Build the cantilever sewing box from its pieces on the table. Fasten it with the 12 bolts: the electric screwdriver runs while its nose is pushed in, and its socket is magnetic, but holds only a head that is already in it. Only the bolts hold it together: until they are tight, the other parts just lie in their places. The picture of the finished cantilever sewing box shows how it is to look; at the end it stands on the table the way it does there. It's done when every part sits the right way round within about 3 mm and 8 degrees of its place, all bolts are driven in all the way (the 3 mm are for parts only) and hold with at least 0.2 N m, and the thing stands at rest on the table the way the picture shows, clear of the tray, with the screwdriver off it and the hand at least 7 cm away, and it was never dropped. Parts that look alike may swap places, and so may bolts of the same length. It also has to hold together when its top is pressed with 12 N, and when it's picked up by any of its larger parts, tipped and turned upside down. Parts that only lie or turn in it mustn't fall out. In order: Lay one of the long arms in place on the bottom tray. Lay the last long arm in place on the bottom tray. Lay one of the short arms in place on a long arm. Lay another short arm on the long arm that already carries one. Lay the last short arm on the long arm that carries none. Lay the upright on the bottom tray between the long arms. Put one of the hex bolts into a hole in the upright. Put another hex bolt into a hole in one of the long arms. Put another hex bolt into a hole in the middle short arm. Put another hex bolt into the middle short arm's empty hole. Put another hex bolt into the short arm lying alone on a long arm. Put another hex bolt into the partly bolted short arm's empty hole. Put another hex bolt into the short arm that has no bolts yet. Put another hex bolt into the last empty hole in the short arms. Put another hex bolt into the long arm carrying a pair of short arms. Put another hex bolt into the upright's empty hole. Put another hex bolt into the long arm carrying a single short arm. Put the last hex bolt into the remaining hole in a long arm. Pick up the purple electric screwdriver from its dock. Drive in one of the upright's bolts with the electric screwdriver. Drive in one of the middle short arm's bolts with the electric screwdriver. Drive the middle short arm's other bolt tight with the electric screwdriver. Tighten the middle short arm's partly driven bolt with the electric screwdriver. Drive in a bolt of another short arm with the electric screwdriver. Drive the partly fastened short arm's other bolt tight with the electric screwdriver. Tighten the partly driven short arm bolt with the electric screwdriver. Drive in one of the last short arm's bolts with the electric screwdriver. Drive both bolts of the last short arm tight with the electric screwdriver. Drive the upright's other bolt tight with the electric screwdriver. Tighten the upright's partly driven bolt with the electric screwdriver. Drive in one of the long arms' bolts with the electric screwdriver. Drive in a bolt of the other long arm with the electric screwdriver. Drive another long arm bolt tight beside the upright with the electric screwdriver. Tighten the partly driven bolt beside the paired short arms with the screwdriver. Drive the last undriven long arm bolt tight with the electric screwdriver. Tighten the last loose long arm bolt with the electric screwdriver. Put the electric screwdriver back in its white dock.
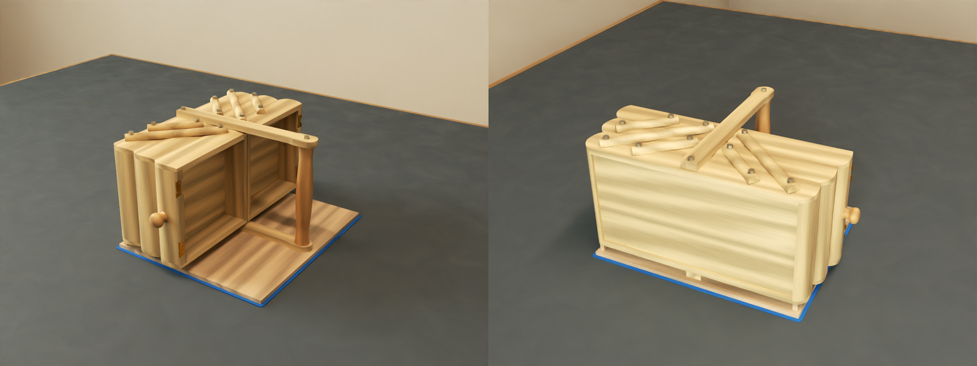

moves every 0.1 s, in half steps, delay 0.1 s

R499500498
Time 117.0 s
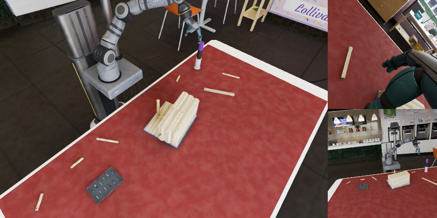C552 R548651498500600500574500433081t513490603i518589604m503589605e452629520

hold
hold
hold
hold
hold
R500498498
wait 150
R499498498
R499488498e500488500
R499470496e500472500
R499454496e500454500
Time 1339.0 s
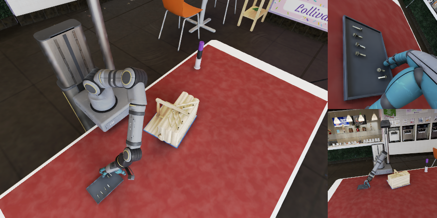C552 R449733332499600500400499491081t513492603i518592603m503599600e476637397

Rt500503501i500497501m501494502
hold
Rt500499500
Rt500499500
Rt500501500i500498500m501496501
Rt500503501i500498501m501495502
Rt500497500m501493504
Rt500497500m501492504
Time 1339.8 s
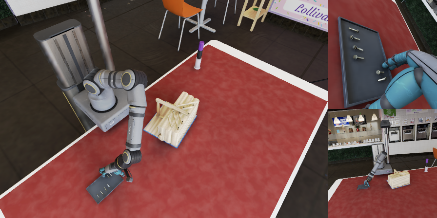C552 R448733331498600499400498499081t513495604i517588604m503596602e476638395

R500502498t500496499i500497501m501491504
Ri500497501m501490503
Rm501489503
Rm502488503
Ri501499501m502488503
Rm502487502
Rm502486502
Ri500502498
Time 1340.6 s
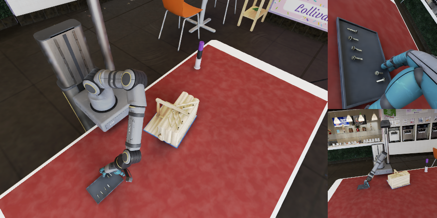C552 R447733331498600499400498500081t512491603i518585606m503593605e476638395

Ri500503498m502486502
Ri500504498m502485502
Ri500505497
Ri500506497m503484502
Ri500506497m503484502
Ri500506497m503483502
Ri500504498
Ri500502500m502482502
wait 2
Rm502482501
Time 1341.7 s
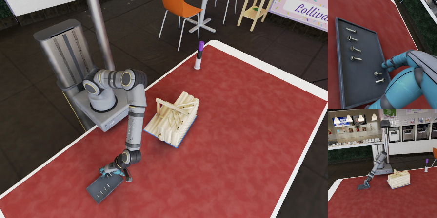C552 R447733331497600499400497500081t512491603i518588605m503591605e476638395

Ri499500500m502481501
Ri500501500
hold
hold
Rm502483502
hold
hold
Ri500499500
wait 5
Rm503484502
hold
hold
hold
hold
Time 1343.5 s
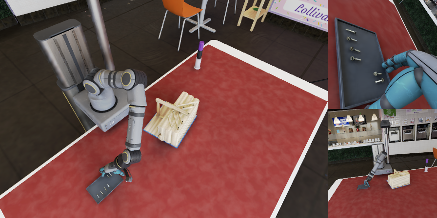C552 R447732331497600500400497500081t512491603i518588604m503588605e476638395

hold
hold
hold
hold
Rm502485501
hold
hold
hold
hold
hold
hold
hold
hold
Rm502486502
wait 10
Rm503486501
hold
hold
hold
hold
hold
hold
hold
hold
Rm502487502
hold
hold
hold
hold
Rt500498499i500502499m503489501
Rt500492496i500508496m503496499
Rt499489495i500511494m503499497
Rm503502497
Rm503503497
Rm503503498
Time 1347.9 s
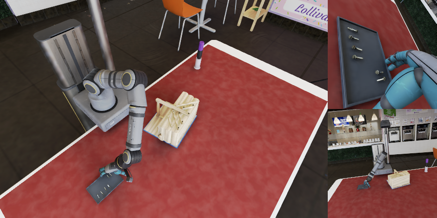C552 R448733331498600499400498500081t512481599i518598599m504593601e476638395

Rm502503498
Rm502503499
Rm501502499
Rt501500500m500502500
Rm500502500
Rm499502500
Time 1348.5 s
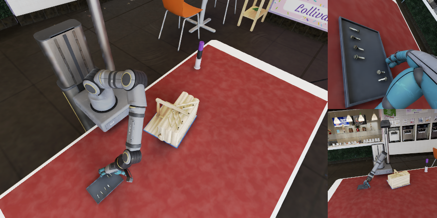C552 R448733331499600499400499499081t512480598i518599598m506599599e476638395

Rm498501500
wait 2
R500496500
R498484500
R498470500
R498458500
R500454500
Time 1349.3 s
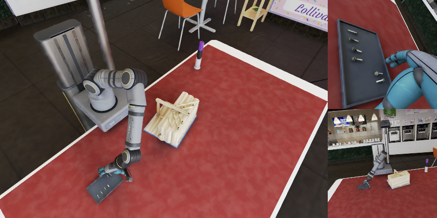C552 R448731331499600499400499499081t513480598i518599598m504600599e476636396

R498458500
R498466500
R498480500
R500490500
hold
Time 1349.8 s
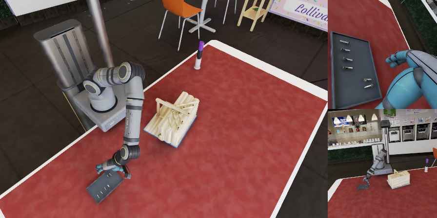C552 R447722331499600499400499499081t513480598i518599598m504600599e474631399

hold
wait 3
Rt500501500i499499501m499494502
Rt500504502i497496503m499475501
Rt500507504i496492505m500445484
Rt502508505i496491505m502445466
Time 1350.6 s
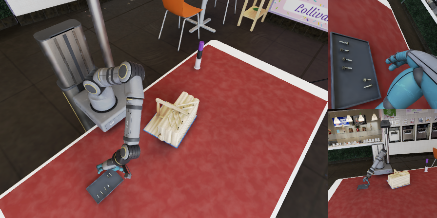C552 R448722331499600499400499499081t513481599i516598600m503585601e474631399

Rt501507503
Rt500504502m502487477
hold
Rm500499495
hold
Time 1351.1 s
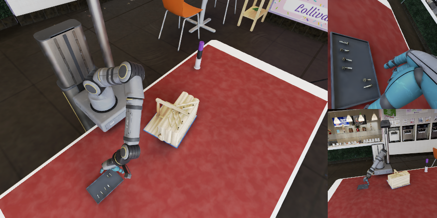C552 R448722331499600499400499499061t513489603i513589604m505537564e474631399

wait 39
R500496500t500508501i500492501
R500484498t500510499i500490499
R500470498t500510497i500489495
R500458498t500511491i500488488
R499452498t500511488i500489489
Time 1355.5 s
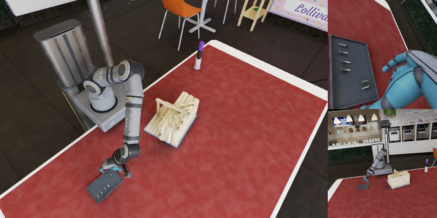C552 R448719331499600499400499499044t513500602i513577602m505537563e473630399

R499456496t500511490i500490492
R500464498t500511494i500490497
R500480498t501510497i501491499
R500490500t501511499i501488500
Rt501510500i501488500
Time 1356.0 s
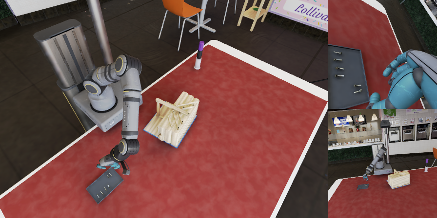C552 R448711331499600499400499499020t514516591i514561592m505537563e471626402

Ri501489500
Ri501494500
Rt500505500
Rt500503500
Rt500498498i501496498m500500499 B493497500
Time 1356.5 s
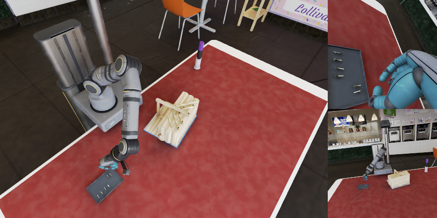C552 R448711331499600499400499499004t514527591i515549592m505537563e471625402

Rt500498498m500500497 B481492500
B467487499
Rm500500497 B455482499
Rm500500497 B447479499
B444477499
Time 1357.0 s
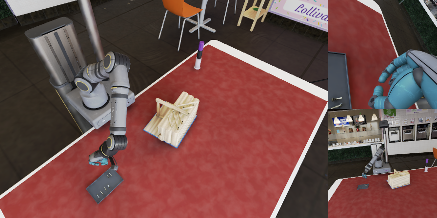C552 R433711336499600499400499499003t514525589i516546590m505537559e458625407

Rm500500497 B446478499
B453481499
B463486500
B477491500
B490495500
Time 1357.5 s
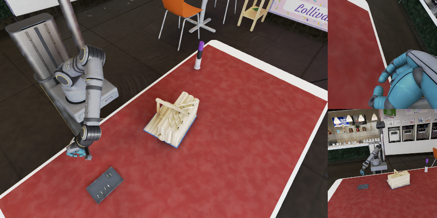C552 R408711346499600499400499499003t514525589i516545590m505537556e433625416

B499490500
B501479501
B501465501
B500453501
B501444501
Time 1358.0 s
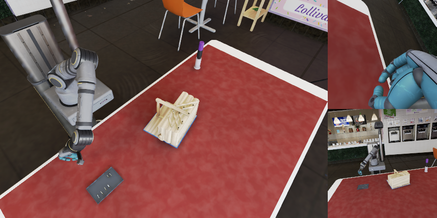C552 R400711338499600499400499499003t514525589i516545590m505537556e425626411

B501438502
B501435502
B500435502
B500439501
B501446501
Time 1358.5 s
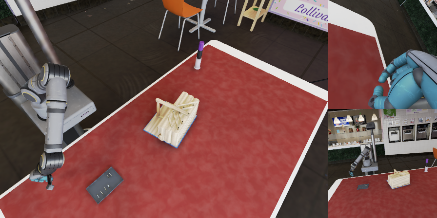C552 R379711314499600499400499499003t514525589i516545590m505537556e404626388

B501456501
B500468501
B500481501
hold
hold
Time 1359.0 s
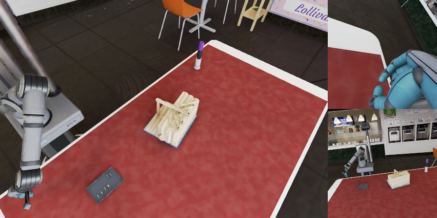C552 R367711301499600499400499498003t514525589i516545590m505537556e390626373

hold
hold
hold
hold
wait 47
R504502501502496499500
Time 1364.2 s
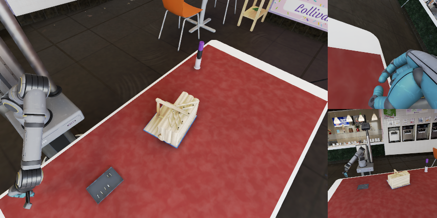C552 R368711301499600499400499498003t514525589i516545590m505537556e390626373

R512508501508486494500
R524516502515472489500
R536524502522460485500
R548528505527448480500
R558528506530438476500
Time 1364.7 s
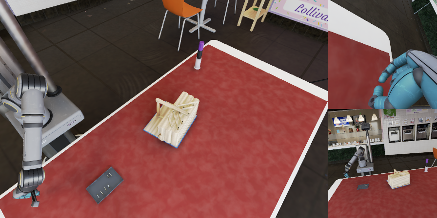C552 R373714302505599510402507480003t514525589i516545590m505537556e389624372

R564526509531430474500
R568524510528426476500
R567520512526424475500
R567518512524422477500
R565514513522422478500
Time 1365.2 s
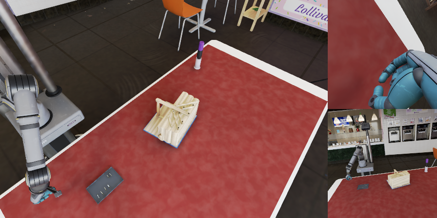C552 R388720306509592537430532437003t514525589i516545590m505537556e383621368

R564510515519422480500
R562506517519422482500
R562504517519420482500
R562504517516420483500
R562504517514420483500
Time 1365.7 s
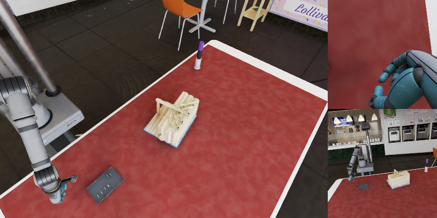C552 R402722310493585553484551416003t514525589i516545590m505537556e379620364

R561504519514420483500
R559504520514418483500
R558504522516418483500
R557504522516420483500
R555506521516420483500
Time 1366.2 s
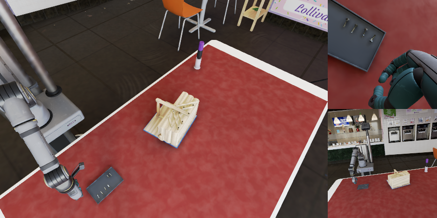C552 R415723314470581550542559431003t514525589i516545590m505537556e377623359

R554506523515420481500
R552506525517420479500
R549506526518422476500
R548504524519424474500
R548504524520424470500
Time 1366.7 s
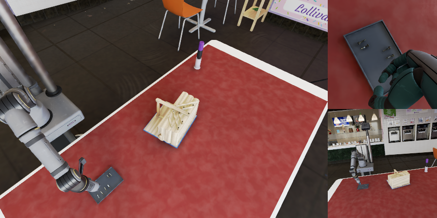C552 R426724320454581537581555479003t514525589i516545590m505537556e377630352

R546502523520426468500
R544502523521428464500
R540498522520430459500
R537496519521432456500
R533492516520436451500
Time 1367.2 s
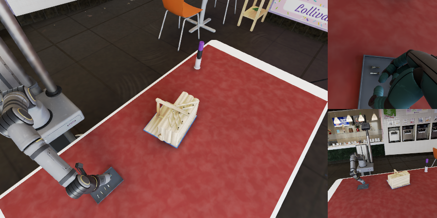C552 R437725324460588524588530536003t514525589i516545590m505537556e377640344

R530490511519440447500
R525496506516448448500
R518516502512460458500
R510534500508474473500
R506542501503488486500
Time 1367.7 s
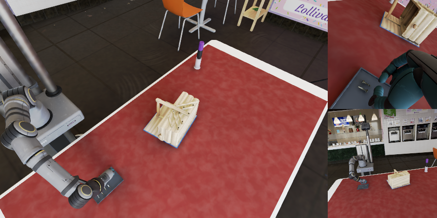C552 R443725326484596524570493571003t514525589i516545590m505537556e377653339

R502534500
R500520500
hold
hold
hold
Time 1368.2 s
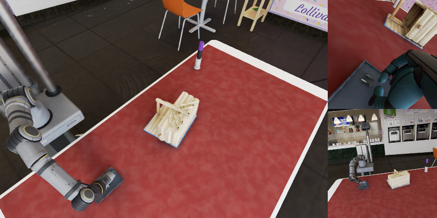C552 R444731326487596525567490573003t514525589i516545590m505537556e378659338

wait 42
R500500502
R492504508500502500500
R486510517500504500500
R481518518
R487522511
R493518504
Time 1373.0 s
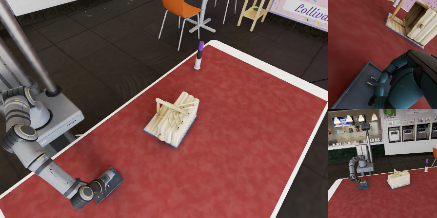C552 R442733329488596525569490572003t514525589i516545590m505537556e376656337

R498508501500502500500
hold
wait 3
R498500500
hold
R498502500502500499500
